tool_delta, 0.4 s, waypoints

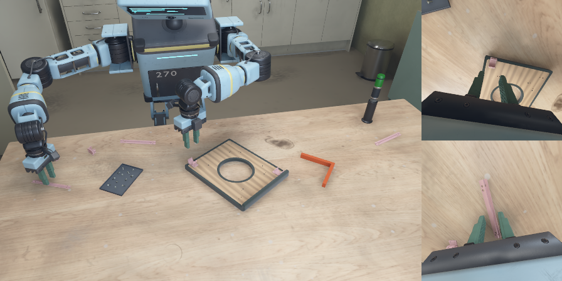R -601 842 897, 0 100 0, -23 0 -97, 28. L -79 746 980, 0 100 -1, 73 0 69, 33. Base. Camera 876, -1 60 80, 100 1 0

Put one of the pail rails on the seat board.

R500499522504500500500 L500500500
